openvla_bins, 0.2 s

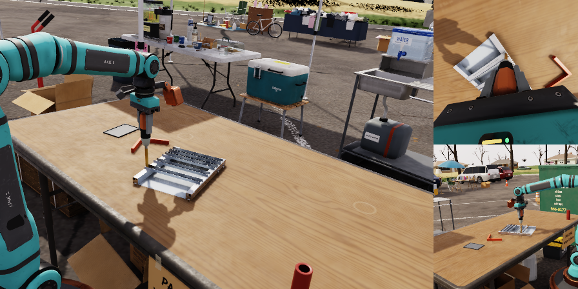R -253 -56 1271, -6 92 39, -71 -31 63, 34. Base. Camera 659, 8 -91 -40

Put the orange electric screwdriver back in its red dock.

134 109 117 128 128 128 55 128 128 128
